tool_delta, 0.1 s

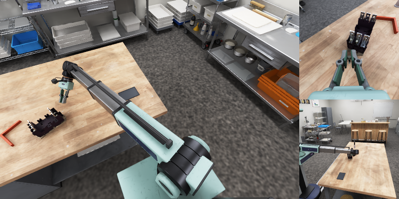R -576 766 530, -24 58 -78, -95 0 30, 10. Base. Camera 899, 0 82 58, 100 0 0

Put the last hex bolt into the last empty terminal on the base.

R511514510487519508491 B500500500
